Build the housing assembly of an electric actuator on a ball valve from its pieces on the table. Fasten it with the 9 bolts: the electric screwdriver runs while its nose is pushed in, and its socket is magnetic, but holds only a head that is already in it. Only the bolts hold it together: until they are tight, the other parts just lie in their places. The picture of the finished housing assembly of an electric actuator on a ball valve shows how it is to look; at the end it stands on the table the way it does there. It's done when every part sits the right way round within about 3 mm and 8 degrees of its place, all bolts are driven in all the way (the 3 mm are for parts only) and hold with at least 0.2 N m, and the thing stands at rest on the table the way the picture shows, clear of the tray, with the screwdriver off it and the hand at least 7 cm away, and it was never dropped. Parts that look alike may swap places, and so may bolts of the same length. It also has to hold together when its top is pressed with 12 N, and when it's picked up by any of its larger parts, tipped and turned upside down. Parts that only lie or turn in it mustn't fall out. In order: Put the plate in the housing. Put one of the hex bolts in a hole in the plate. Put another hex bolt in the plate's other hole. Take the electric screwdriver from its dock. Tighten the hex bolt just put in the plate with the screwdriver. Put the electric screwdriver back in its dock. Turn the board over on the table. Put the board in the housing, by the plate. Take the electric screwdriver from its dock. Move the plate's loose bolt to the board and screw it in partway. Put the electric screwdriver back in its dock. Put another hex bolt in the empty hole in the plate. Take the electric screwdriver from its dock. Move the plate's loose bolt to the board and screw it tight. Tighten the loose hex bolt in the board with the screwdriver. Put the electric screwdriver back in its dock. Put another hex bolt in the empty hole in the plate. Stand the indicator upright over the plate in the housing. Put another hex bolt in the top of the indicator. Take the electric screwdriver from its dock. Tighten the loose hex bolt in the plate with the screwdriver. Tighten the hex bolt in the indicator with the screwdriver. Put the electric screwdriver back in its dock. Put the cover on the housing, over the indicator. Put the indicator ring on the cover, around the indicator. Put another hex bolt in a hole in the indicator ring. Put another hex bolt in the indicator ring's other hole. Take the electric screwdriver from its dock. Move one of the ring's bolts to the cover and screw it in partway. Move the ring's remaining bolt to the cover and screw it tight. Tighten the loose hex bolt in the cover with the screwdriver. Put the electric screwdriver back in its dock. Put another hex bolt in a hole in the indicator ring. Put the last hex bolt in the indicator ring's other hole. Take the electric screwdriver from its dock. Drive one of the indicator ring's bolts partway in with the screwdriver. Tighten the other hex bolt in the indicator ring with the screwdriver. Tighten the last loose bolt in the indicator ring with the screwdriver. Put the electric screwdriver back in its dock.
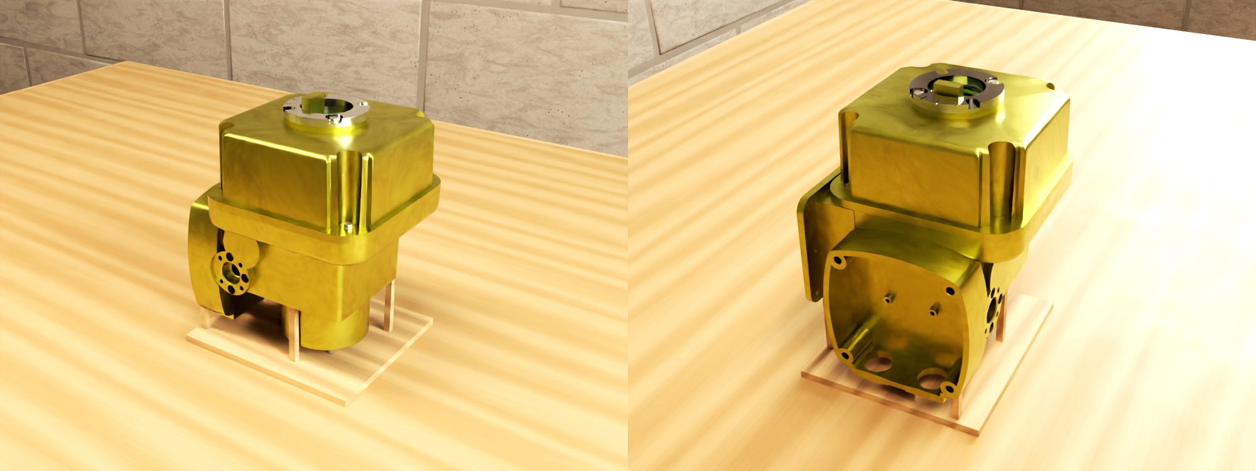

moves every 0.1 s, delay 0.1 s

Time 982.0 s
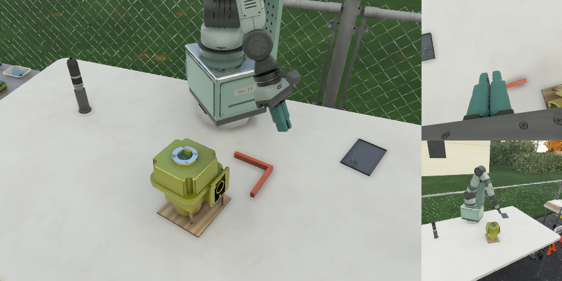C540 R545650441536588468434500425006e506526494

R453492479490491486500
R453492480490491486500
R453491479491490486500
R453492478491490485500
